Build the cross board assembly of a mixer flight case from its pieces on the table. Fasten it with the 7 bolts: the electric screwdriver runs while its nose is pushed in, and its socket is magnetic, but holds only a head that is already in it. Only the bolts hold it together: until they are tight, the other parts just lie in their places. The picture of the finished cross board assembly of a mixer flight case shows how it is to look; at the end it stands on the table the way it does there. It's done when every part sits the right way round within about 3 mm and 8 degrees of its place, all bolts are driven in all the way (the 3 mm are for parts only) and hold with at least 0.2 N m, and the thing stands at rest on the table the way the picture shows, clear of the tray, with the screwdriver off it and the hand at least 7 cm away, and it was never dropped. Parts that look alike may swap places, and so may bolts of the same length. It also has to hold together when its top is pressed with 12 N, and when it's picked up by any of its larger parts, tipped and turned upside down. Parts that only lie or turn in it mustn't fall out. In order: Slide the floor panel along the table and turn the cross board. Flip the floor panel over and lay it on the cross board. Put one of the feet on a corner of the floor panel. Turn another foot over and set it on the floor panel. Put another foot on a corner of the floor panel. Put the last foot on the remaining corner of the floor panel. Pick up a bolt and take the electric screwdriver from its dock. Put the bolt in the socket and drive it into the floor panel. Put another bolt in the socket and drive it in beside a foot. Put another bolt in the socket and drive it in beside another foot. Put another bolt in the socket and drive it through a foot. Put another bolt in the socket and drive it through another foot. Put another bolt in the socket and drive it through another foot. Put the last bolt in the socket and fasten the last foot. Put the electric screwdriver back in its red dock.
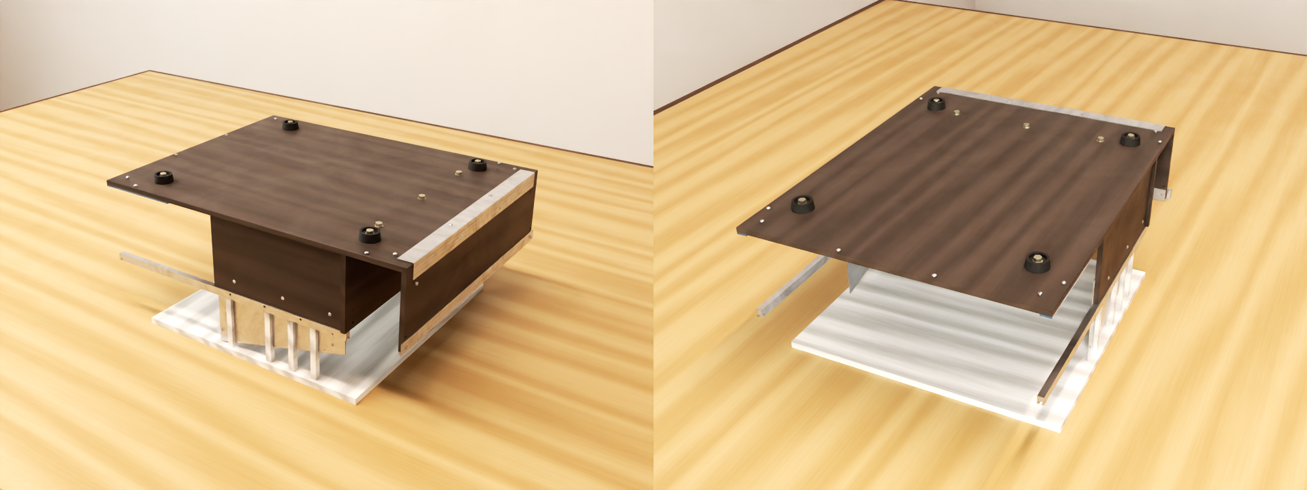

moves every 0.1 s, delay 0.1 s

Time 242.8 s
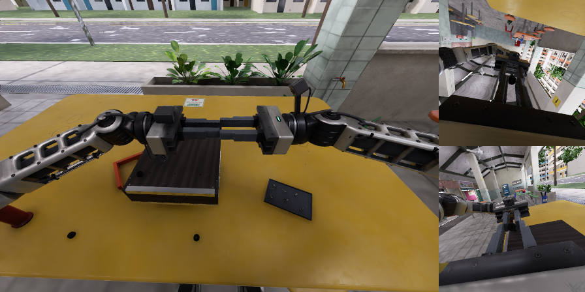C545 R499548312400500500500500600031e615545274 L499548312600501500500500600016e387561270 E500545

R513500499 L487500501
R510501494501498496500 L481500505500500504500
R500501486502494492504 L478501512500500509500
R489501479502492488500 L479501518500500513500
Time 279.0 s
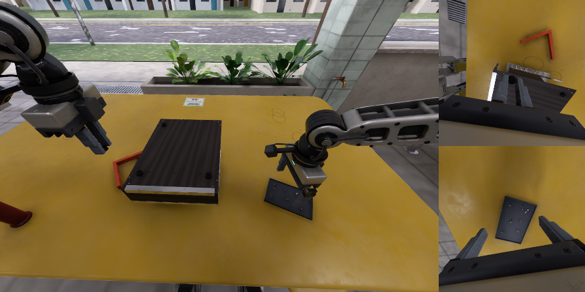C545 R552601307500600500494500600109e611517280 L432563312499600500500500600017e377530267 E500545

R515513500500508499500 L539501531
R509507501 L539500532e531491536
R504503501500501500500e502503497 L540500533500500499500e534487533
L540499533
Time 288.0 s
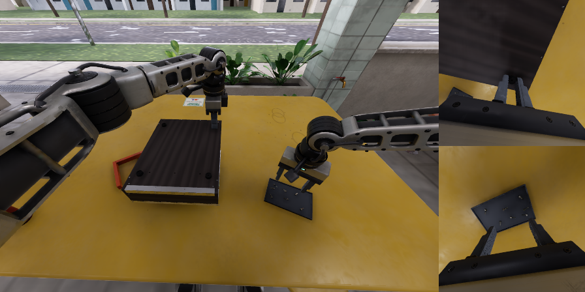C545 R556606312502600504415499553069e613522279 L494585362500600500500500600017e447531307 E500545

R500504502501481499500
R500503502501482499496
R499503502500482500500
R499504502500482500496
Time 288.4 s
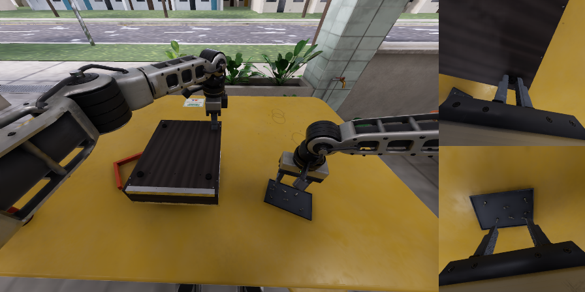C545 R556608313502600507404500528061e613524279 L494586362500600500500500600017e447531307 E500545

R499504501501482500500
R500504501501482500496
R500503502501482500500
R499503502501482500496
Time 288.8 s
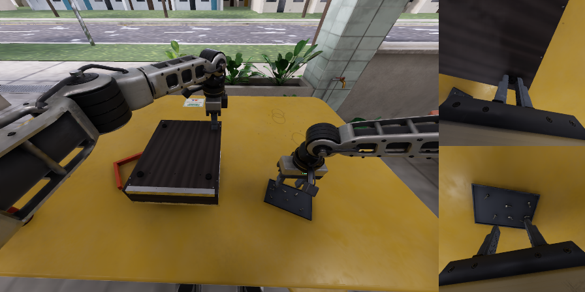C545 R556610314500600507400499504053e613524279 L494586362500600500500500600017e447531307 E500545

R499504502501482500500
R499504501501482500496
R499504501501482501500
R500504502501482501496
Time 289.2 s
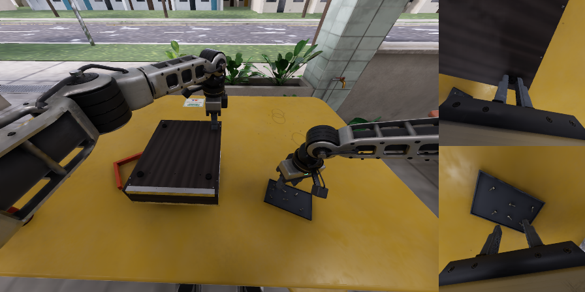C545 R555611315497600508404500473045e613525279 L494586362500600500500500600017e447531307 E500545

R500503502501484500500
R499503501500487500496
R499502500500490500500
R500502500500493500496
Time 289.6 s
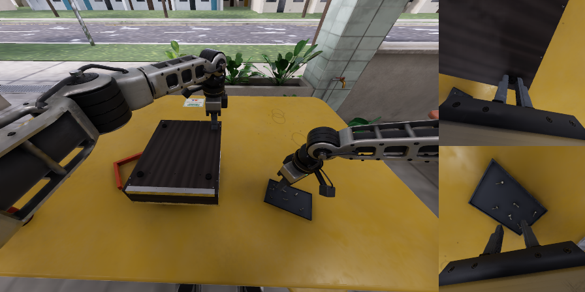C545 R555613315495599509412499453037e614526278 L494586362500600500500500600017e447531307 E500545

R500501500501495500500
R500500500500498500496
R500500500500500500500
R500500501500500500496
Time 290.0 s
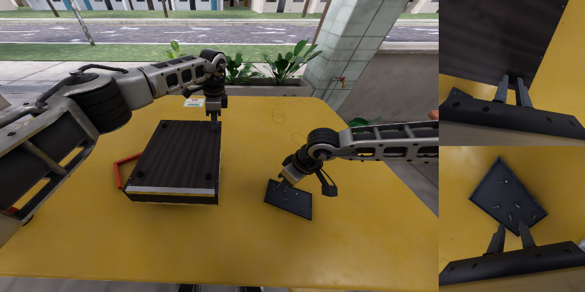C545 R555613315494599508417499445029e614526278 L494586362500600500500500600017e447531307 E500545

R500500500500500500500
R500500500500500500496
hold
R500500500500500500496
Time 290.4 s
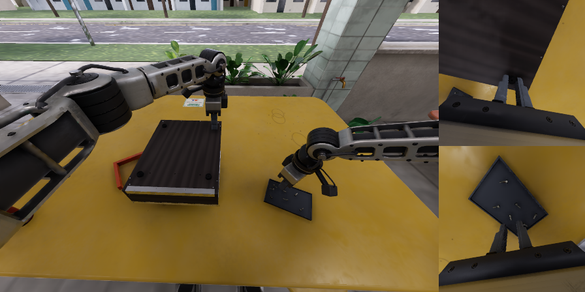C545 R555613316494599508417499445021e614526278 L494586362500600500500500600017e447531307 E500545

hold
R500500500500501500496
hold
R500500500500500500496
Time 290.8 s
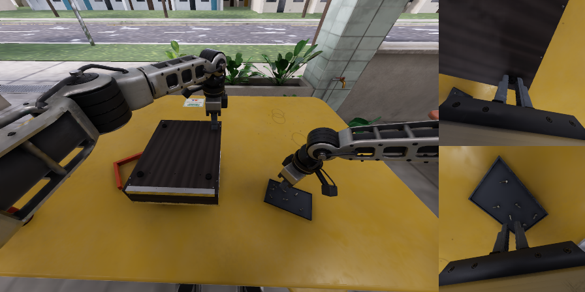C545 R555613316494599508416499445013e614526278 L494586362500600500500500600017e447531307 E500545

hold
hold
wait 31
R500503500
R500509501
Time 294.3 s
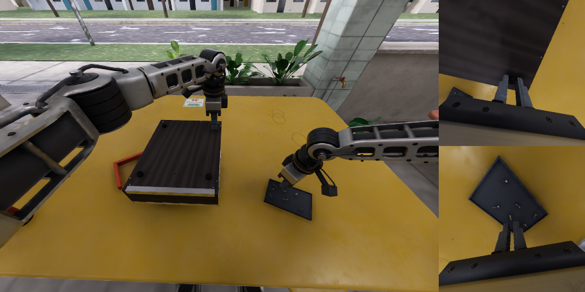C545 R555613316494599508416499445008e614526278 L494586362500600500500500600017e447531307 E500545

R500512501
R500512501
R500511501
R500509500
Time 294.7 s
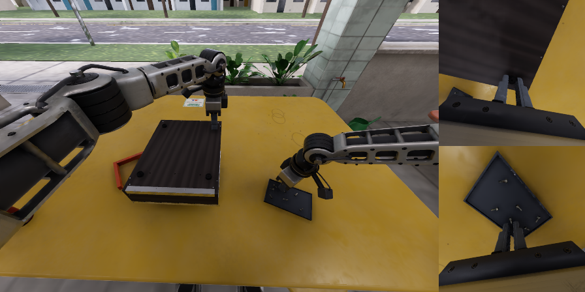C545 R555618316494599508416499445008e613528280 L494586362500600500500500600017e447531307 E500545

R500506500
R500503500
R500502500500500500491
hold
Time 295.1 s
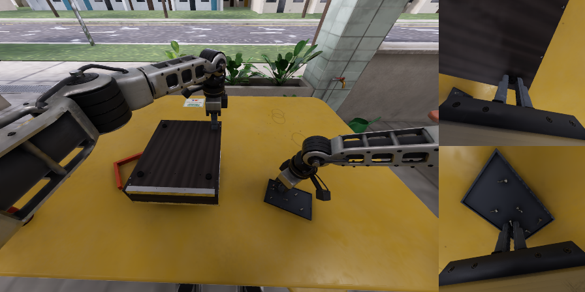C545 R555620316494599509416500445006e612529280 L494585362500600500500500600017e447531307 E500545

hold
hold
hold
hold
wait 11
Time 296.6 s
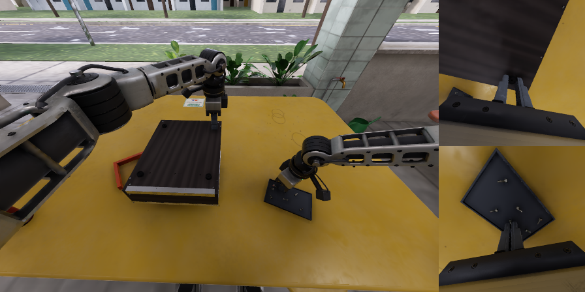C545 R555620316494599509416500445001e612529280 L494586362500600500500500600017e447531307 E500545

hold
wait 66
L500500500500500500516
hold
hold
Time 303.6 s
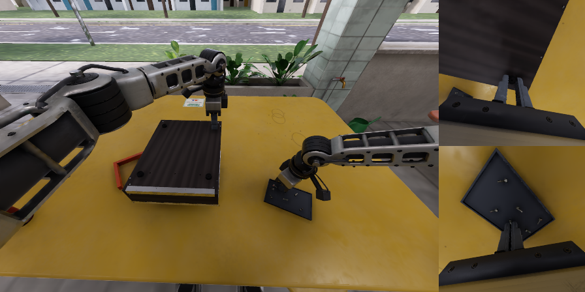C545 R555620316494599509416500445002e612529280 L494585362500600500500500600024e447531307 E500545

hold
hold
L500496500
L498488499
L489483495500500500505
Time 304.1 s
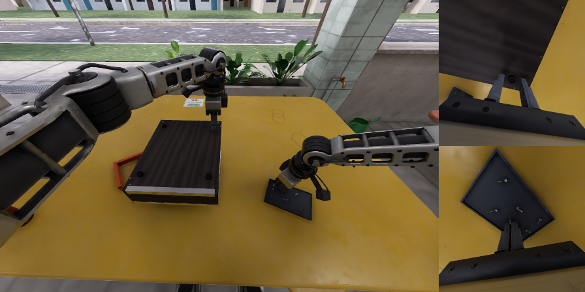C545 R555620316494599509416500445002e612529280 L494585362500600500500500600033e447531307 E500545

L476484489500499500506
L465486484
L459486480500499500504
L456486478500498500500
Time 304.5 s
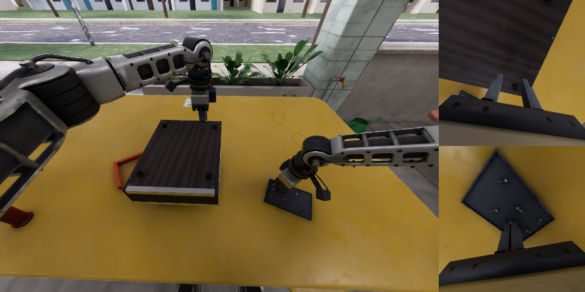C545 R555620316494599509416500445002e612529280 L483577356500600501499499600043e434528306 E500545

L455487478499498500504
L454488478
L454488478499499500503
L454486478499498500500
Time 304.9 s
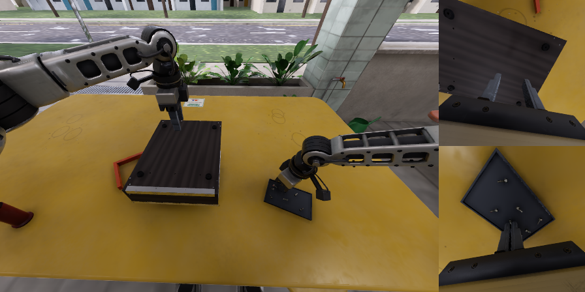C545 R555620316494599509416500445002e612529280 L463572346500600501497499600050e412526300 E500545

L454484477499498500504
L453484478
L452486479499499501503
L452488479499498501500
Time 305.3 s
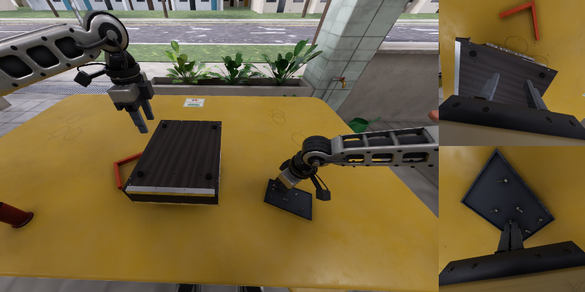C545 R555620316494599509416500445002e612529280 L443565337501600501494499600057e394524288 E500545

L453489478
L453491478500499500500
L453492478500498500503
L453493478
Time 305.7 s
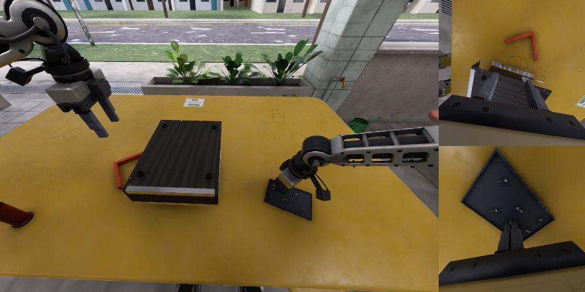C545 R555620316494599509416500445002e612529280 L423561327500600501492499600060e382524273 E500545

L453495478499499500500
L453497477499499500500
L453500477500498501500
L453501478500498501500
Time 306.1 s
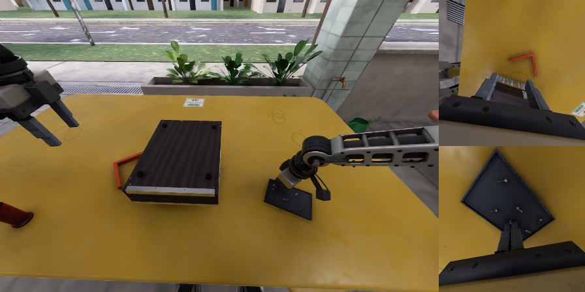C545 R555620316494599509416500445002e612529280 L402559317501600501490499599060e373526257 E500545

L452501478
L452502478499499500500
L452502477499498500500
L452502477
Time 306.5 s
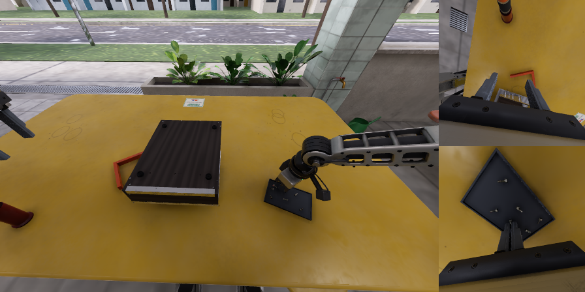C545 R555620316494599509416500445002e612529280 L382559307500600500488500599060e370528242 E500545

L452502477500498501500
L453502477
L454503477500499500500
L457503479500499500500e501505486
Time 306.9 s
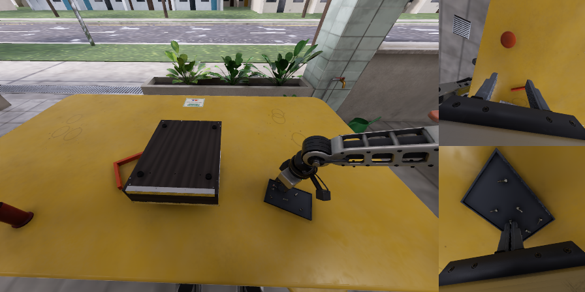C545 R555620316494599509416500445002e612529280 L361560297500600500486500599060e369529230 E500545

Re499500501 L463502482500498501500
L472500486e500503495
L479500490
L487501495
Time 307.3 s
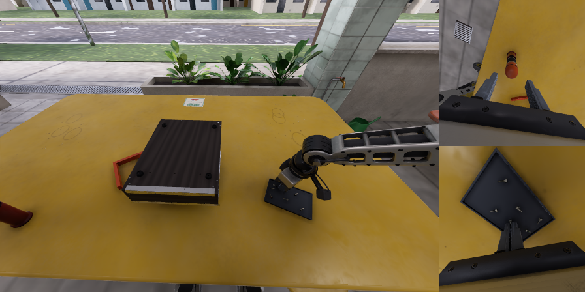C545 R555619316494599509416500445002e612528280 L346560290500600501484499599060e369529226 E500545

hold
hold
hold
hold
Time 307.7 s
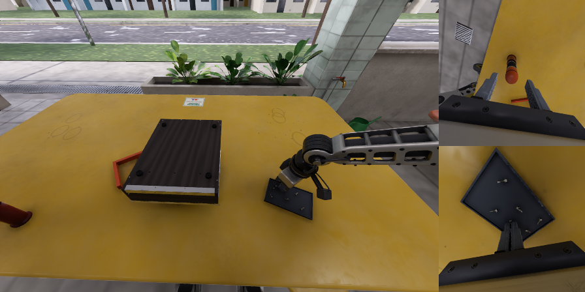C545 R555619316494599509416500445002e612528280 L344560289499600500484500599060e369529226 E500545

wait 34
L500501500
L502505500
L504511501
L505515502
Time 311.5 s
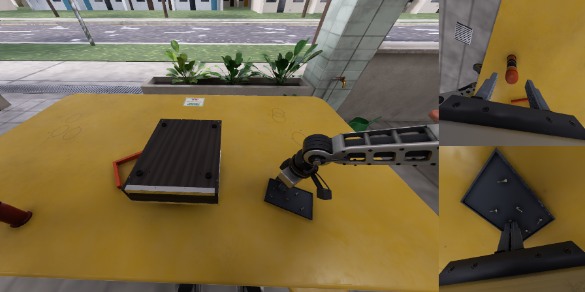C545 R555619316494599509416500445002e612528280 L345561289499600500484500599060e370529225 E500545

L504518502
L502520501
L501520500
L500521501
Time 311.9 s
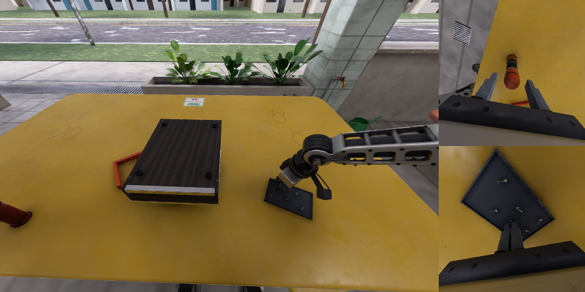C545 R555619316494599509416500445002e612528280 L346569290499600500484500599060e370529223 E500545

L499521501
L500521500
L500521500
L501517500
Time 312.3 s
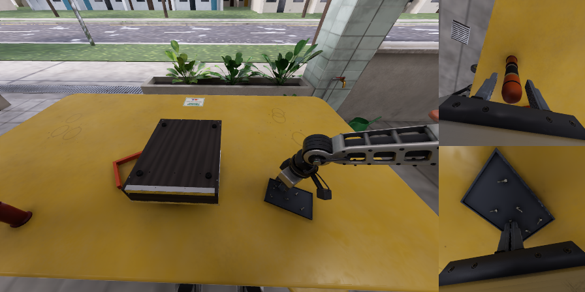C545 R555619316494599509416500445002e612528280 L346578290499600500484500599060e370529222 E500545

L501513500
L500508500
L500503500
hold
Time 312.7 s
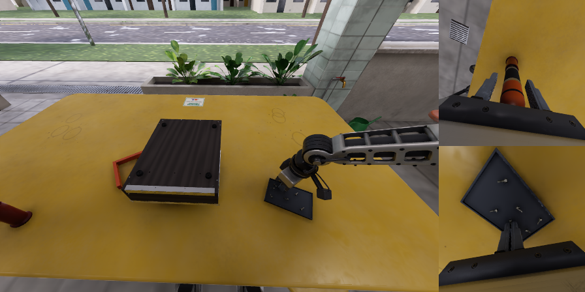C545 R555619316494599509416500445002e612528280 L346583290500600500484500599060e370529221 E500545

L500499500500500500460
L500500500500500500460
L500500500500500500460
L500500500500500500490
L500500500499500500490
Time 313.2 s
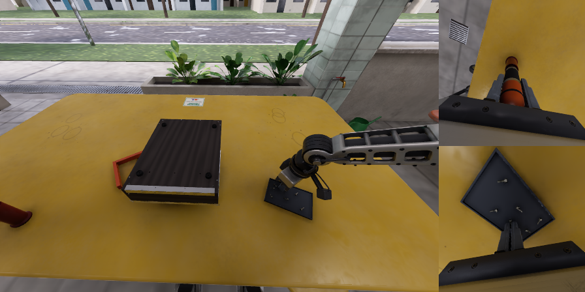C545 R555619316494599509416500445002e612528280 L346583290499600501484499599034e370529221 E500545

L500500500499500500490
hold
hold
hold
hold
hold
hold
hold
hold
hold
hold
hold
hold
hold
hold
hold
L500500500500500500500
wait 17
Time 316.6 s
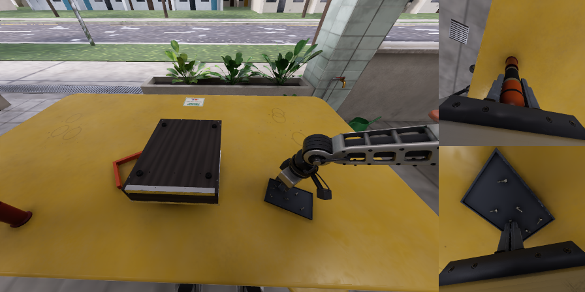C545 R555619316494599509416500445002e612528280 L346583290500600500484500599034e370529221 E500545

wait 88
R500498500 L500496500
R500491500 L500489500
R499484500498503500500 L499480500
R498484500495507499500 L500471501
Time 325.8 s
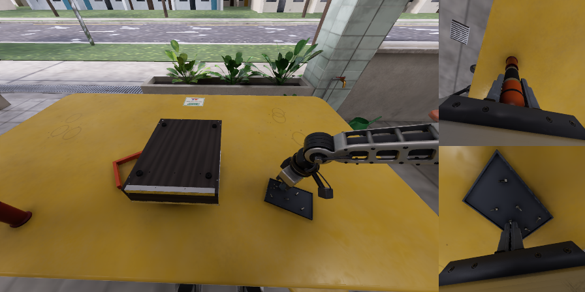C545 R555617316494599508416500445002e613527279 L346581289500600500484500599034e370529221 E500545

R498487500493510497500 L500468501
R498490500491512497500 L501469500
R498491499490514497500 L501470499
R497492499489514497500 L501468500
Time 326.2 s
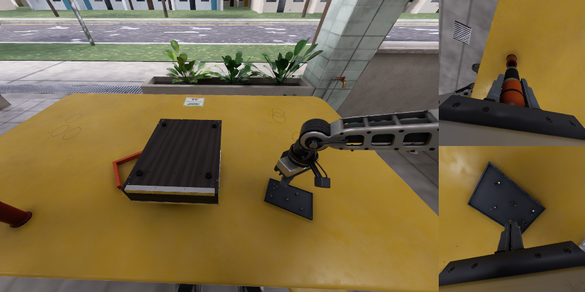C545 R554611316498600497409497460002e611525282 L346568289500600500484500599034e370528223 E500545

R497492499489514497500 L505469507500502499500
R497492499490515497500 L513473517501505499500
R497492499490515497500 L521480529502508498500
R496491499489514498500 L526489538502510497500
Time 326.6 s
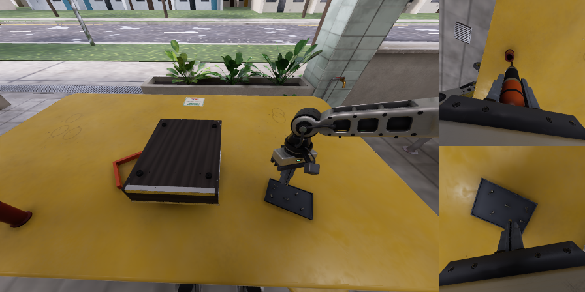C545 R553607315500598482402497482002e606524286 L350555294501600501489499599034e369528229 E500545

R495491499489514499500 L529496542502512497500
R495491499489515500500e493498506 L532496542502512498500
R496491499489515501500 L534494539502512498500
R496491500489514501500 L536494536502512497500e506495530
